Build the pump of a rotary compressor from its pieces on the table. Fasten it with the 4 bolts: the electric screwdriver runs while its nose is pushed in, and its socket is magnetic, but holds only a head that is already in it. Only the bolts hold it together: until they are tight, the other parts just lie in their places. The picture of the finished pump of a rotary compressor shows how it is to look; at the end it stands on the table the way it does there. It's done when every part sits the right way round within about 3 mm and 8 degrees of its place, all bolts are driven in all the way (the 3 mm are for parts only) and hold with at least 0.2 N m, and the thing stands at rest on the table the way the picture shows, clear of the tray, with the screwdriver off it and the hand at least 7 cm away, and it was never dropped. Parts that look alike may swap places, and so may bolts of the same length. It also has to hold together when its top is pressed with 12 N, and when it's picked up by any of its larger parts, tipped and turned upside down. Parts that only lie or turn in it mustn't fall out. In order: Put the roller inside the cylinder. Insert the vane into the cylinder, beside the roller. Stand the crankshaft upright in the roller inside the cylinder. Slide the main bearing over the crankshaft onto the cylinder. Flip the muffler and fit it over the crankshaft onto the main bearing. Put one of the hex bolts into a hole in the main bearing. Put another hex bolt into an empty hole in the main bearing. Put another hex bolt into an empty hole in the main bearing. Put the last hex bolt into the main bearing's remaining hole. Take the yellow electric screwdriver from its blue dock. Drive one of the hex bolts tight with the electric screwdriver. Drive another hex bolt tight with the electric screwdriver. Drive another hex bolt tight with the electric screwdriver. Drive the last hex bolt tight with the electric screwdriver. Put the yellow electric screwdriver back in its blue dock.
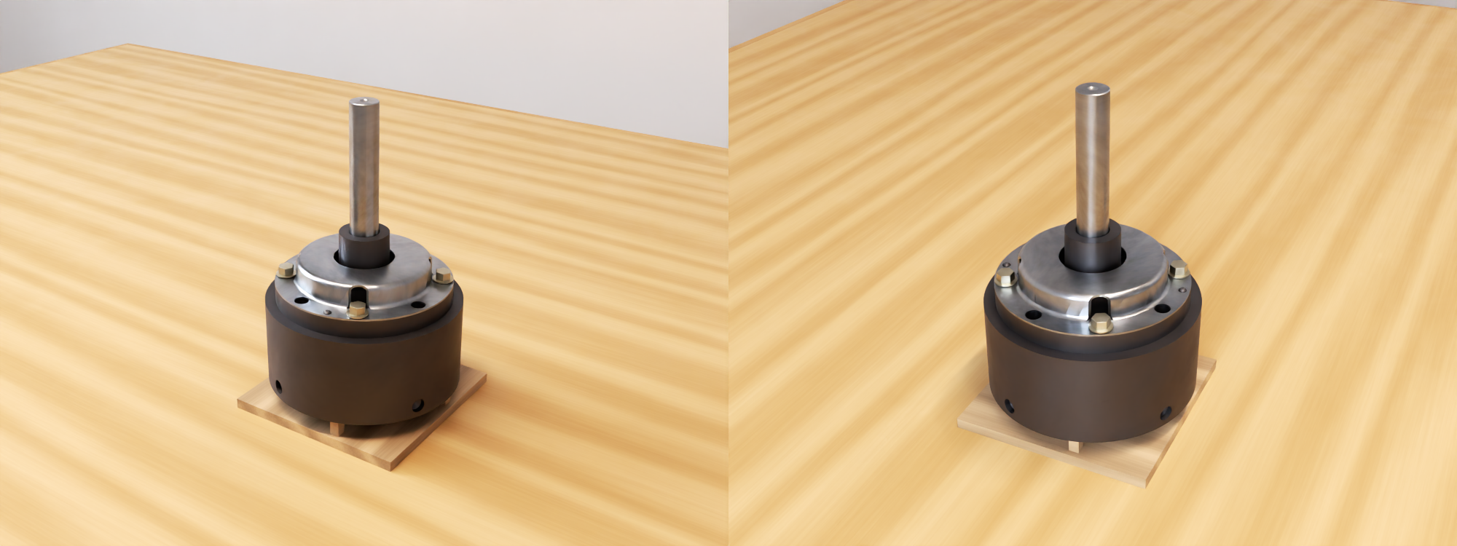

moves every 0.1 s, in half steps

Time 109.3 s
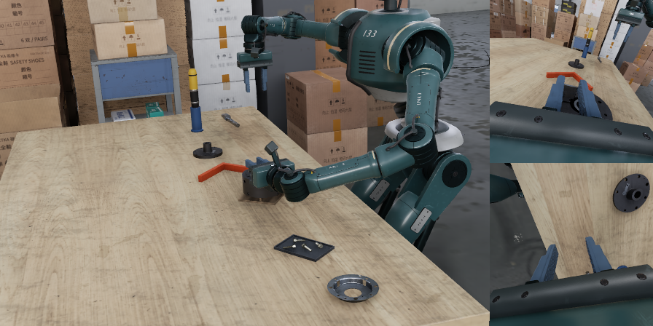C519 R508619777500600500403500476047e545574841 L501640655456499590590499544023e598617602

hold
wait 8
L500502500
L500504500
L500506500500500497500
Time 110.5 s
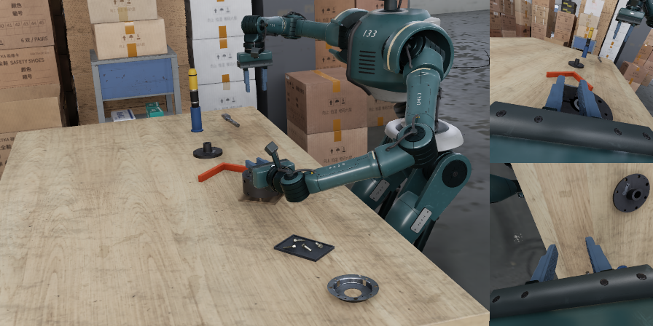C519 R508619777500600500403500476047e545574841 L501640655456499590590499544023e598617602

L501506501
L501506501500500497500
L501508501
L500508500
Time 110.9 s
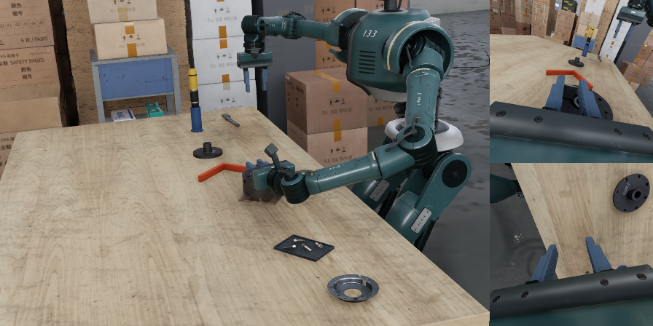C519 R508619777500600500403500476047e545574841 L501642655456500590590498544023e598617602

L500508500
hold
L500502503
hold
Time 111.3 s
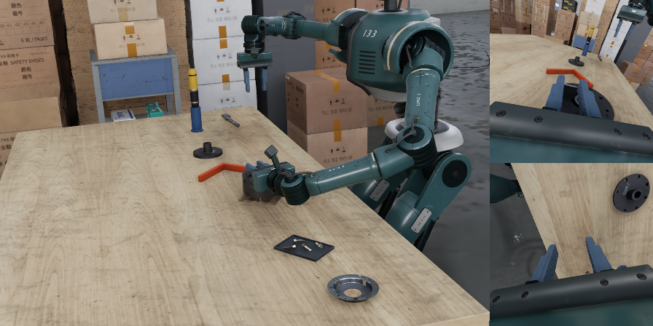C519 R508619777500600500403500476047e545574841 L501643656456500590590497544023e598618603

L500502503
hold
L499502501
hold
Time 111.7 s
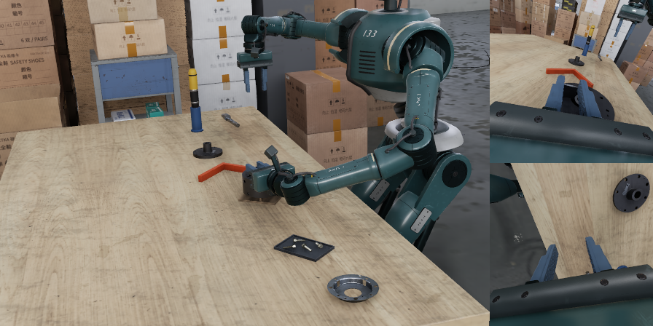C519 R508619777500600500403500476047e545574841 L501643656456500590590497544023e598618603

hold
L499502501
L500504500
L500506500
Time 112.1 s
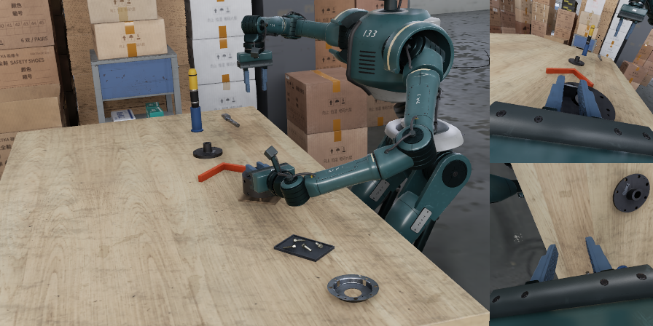C519 R508619777500600500403500476047e545574841 L501643656456500590590498544023e597618603

L501506499
L501504499
L500504500
L500506500
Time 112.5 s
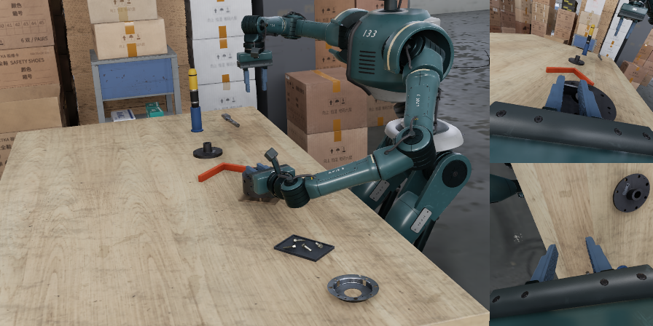C519 R508619777500600500403500476047e545574841 L501645656456500590590498544023e597619603

L500508500
L500508500
L500508500
L500508500
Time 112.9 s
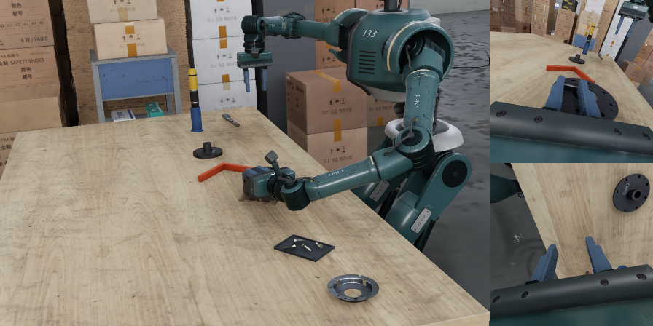C519 R508619777500600500403500476047e545574841 L501646656456500590590498544023e597620604

L501506501e499496499
L501504501
hold
L503502500
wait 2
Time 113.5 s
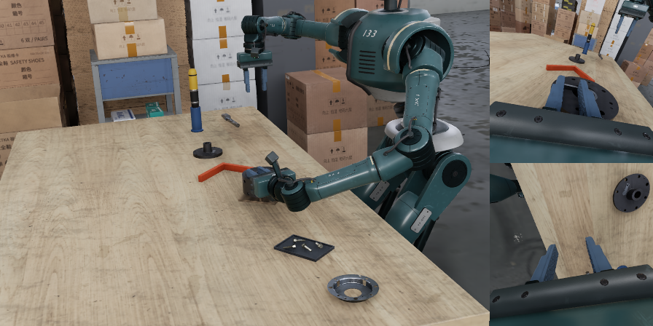C519 R508619777500600500403500476047e545574841 L502647656456500590590498544023e597619604

hold
hold
hold
L501502501501500499515
L501502501501500499507
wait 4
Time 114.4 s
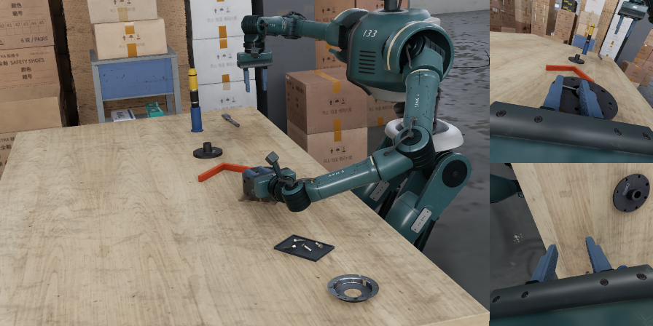C519 R508619777500600500403500476047e545574841 L502647656456499590590497543029e597619604

hold
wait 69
L499502499499500499500
L499502499496500499500
L497500497492498497496
